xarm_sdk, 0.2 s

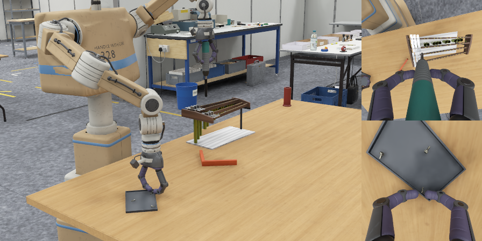R 415 -331 6, -1 -1 -100, -94 33 0, 11, tips 0 -14 130, 0 14 130. L 387 220 345, 1 0 -100, 42 91 0, 24, tips 0 22 131, 0 -19 131. Base. Camera 1088 -1554 640, -40 87 -27, 91 41 -3
right.set_servo_cartesian([414.9, -330.7, 6.0, 179.9, -0.5, -109.1])
right.set_gripper_position(77)
right.move_thumb(0.0, -14.5, 130.1)
right.move_index(0.0, 13.5, 130.5)
left.set_servo_cartesian([386.6, 219.8, 345.4, -179.9, 0.4, 155.1])
left.set_gripper_position(159)
left.move_thumb(0.0, 21.6, 130.5)
left.move_index(0.0, -18.6, 130.8)
base.move(0.0, 0.0, 0.0)

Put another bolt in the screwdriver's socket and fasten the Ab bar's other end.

right.set_servo_cartesian([415.0, -330.7, 5.9, 179.9, -0.5, -109.1])
right.set_gripper_position(86)
right.move_thumb(0.0, -14.8, 130.1)
right.move_index(0.0, 14.5, 130.5)
left.set_servo_cartesian([386.4, 219.6, 346.3, -179.9, 0.4, 155.1])
left.set_gripper_position(58)
left.move_thumb(0.0, 8.8, 123.4)
left.move_index(0.0, 2.1, 118.5)
base.move(0.0, 0.1, 0.0)
